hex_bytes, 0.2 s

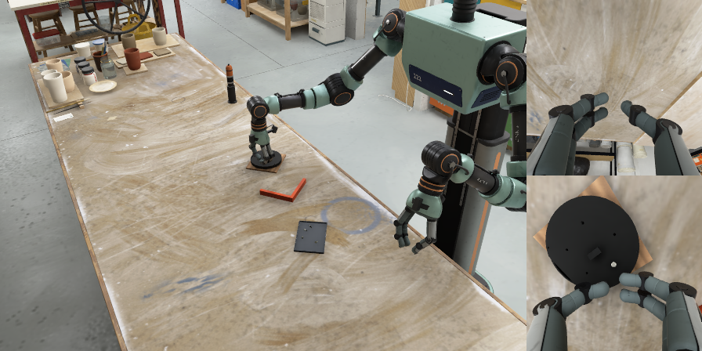R -71 1069 1651, 0 100 0, 63 0 -78, 12, tips 0 -15 130, 12 14 130, -12 14 130. L 321 882 939, -27 93 -25, 61 -4 -79, 17, tips 0 18 146, 12 -16 146, -12 -16 146. Base. Camera 1108, -3 57 82, 100 6 0

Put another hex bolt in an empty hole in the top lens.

8048037838008029D6E7E800800800800800800800800800800800800800800800DD3800800800800800800800800800800800800
